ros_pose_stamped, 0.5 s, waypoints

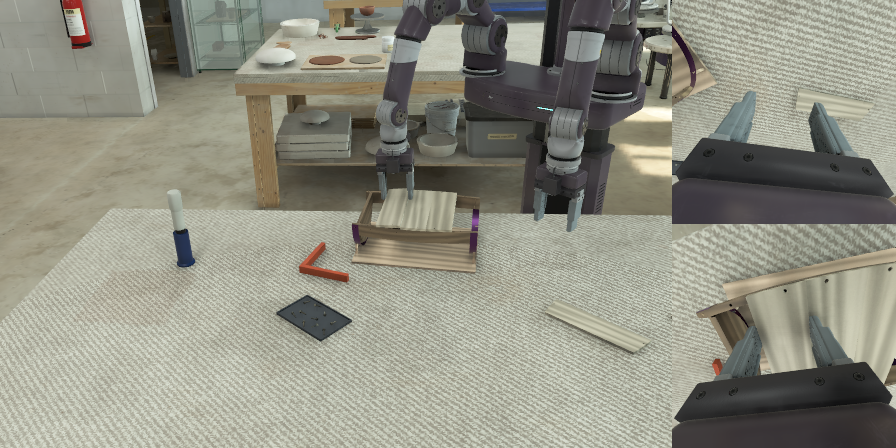R 449 -169 125, -3 5 -100, -55 83 6, 61. L 411 265 182, 0 0 -100, -1 100 0, 68. Base. Camera 1594 849 841, -59 -66 -46, -73 69 -4
right_pose: {position: {x: 0.4495, y: -0.1690, z: 0.1248}, orientation: {x: 0.290, y: -0.957, z: -0.030, w: 0.006}}
right_gripper: {position: 0.0607}
left_pose: {position: {x: 0.4111, y: 0.2654, z: 0.1817}, orientation: {x: -0.004, y: 1.000, z: 0.001, w: 0.001}}
left_gripper: {position: 0.0679}
base: {forward: 0.0000, left: 0.0000, turn_left: 0.000}

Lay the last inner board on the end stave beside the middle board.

right_pose: {position: {x: 0.4494, y: -0.1691, z: 0.1216}, orientation: {x: 0.291, y: -0.956, z: -0.034, w: 0.008}}
right_gripper: {position: 0.0757}
left_pose: {position: {x: 0.4111, y: 0.2662, z: 0.1816}, orientation: {x: -0.004, y: 1.000, z: 0.001, w: 0.001}}
base: {forward: 0.0001, left: -0.0002, turn_left: 0.000}
